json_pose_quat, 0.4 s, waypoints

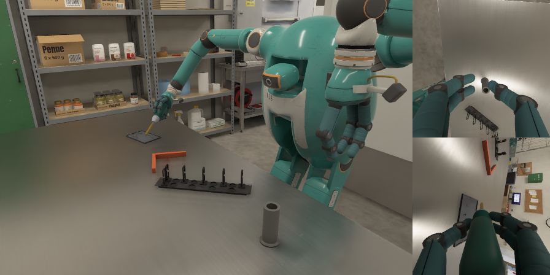R 369 -562 851, 71 57 -42, 31 29 91, 27, tips 0 -23 145, 12 21 146, -12 21 146. L 425 433 1041, 0 0 -100, 100 0 0, 22, tips 0 20 145, 12 -19 147, -12 -18 146. Base. Camera 883 732 1259, -48 -80 -36, -85 52 -2
{"right": {"position": [0.369, -0.562, 0.851], "rotation": [0.242, 0.352, 0.766, 0.480], "gripper": 0.027, "thumb": [0.000, -0.023, 0.145], "index": [0.012, 0.021, 0.146], "middle": [-0.012, 0.021, 0.146]}, "left": {"position": [0.425, 0.433, 1.041], "rotation": [0.001, 0.707, 0.707, 0.000], "gripper": 0.022, "thumb": [0.000, 0.020, 0.145], "index": [0.012, -0.019, 0.147], "middle": [-0.012, -0.018, 0.146]}, "base": [0.000, 0.000, 0.000]}

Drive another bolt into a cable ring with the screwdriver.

{"right": {"position": [0.369, -0.564, 0.853], "rotation": [0.233, 0.367, 0.758, 0.486], "gripper": 0.012, "thumb": [0.000, 0.004, 0.133], "index": [0.012, 0.001, 0.138], "middle": [-0.012, 0.002, 0.139]}, "left": {"thumb": [0.000, 0.019, 0.145], "middle": [-0.012, -0.019, 0.146]}}
